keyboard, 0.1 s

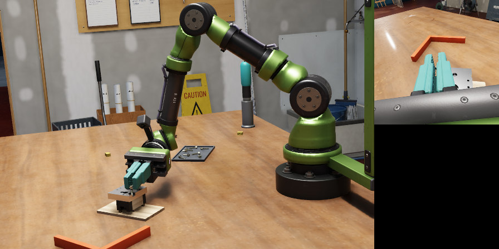R -142 381 1190, -30 16 -94, -95 -5 29, 8. Camera 455, -1 22 98, 100 7 0

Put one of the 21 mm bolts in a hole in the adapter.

> x8
